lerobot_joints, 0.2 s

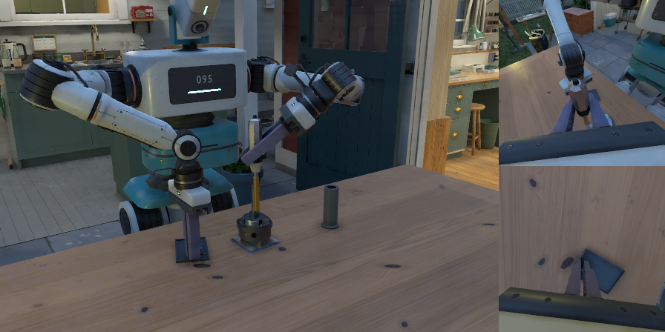R joints 104 39 -125 116 -92 62 165, 396 -175 19, 2 0 -100, -100 2 -2, 7. L joints 85 21 -74 74 -53 82 113, 445 -51 242, -39 -66 -64, -86 50 0, 30. Torso joints 302. Base. Camera 1305 -593 540, -81 51 -30, 54 84 -1
{"right_j1.pos": 104.5, "right_j2.pos": 39.1, "right_j3.pos": -125.0, "right_j4.pos": 115.7, "right_j5.pos": -91.7, "right_j6.pos": 61.7, "right_j7.pos": 164.9, "right_grip.pos": 5, "left_j1.pos": 85.1, "left_j2.pos": 21.4, "left_j3.pos": -73.9, "left_j4.pos": 74.3, "left_j5.pos": -52.6, "left_j6.pos": 82.5, "left_j7.pos": 113.4, "left_grip.pos": 23, "t1.pos": 301.9, "forward.pos": 0.0, "left.pos": 0.0, "turn_left.pos": 0.0}

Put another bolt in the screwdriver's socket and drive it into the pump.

{"right_j1.pos": 103.9, "right_j2.pos": 39.3, "right_j3.pos": -125.3, "right_j4.pos": 115.3, "right_j5.pos": -91.1, "right_j6.pos": 61.5, "right_j7.pos": 164.1, "right_grip.pos": 3, "left_j1.pos": 85.3, "left_j2.pos": 21.3, "left_j3.pos": -73.9, "left_j4.pos": 74.1, "left_j5.pos": -52.5, "left_j6.pos": 82.6, "left_j7.pos": 113.5, "left_grip.pos": 0, "t1.pos": 301.6, "forward.pos": -0.1, "left.pos": 0.0, "turn_left.pos": 0.0}
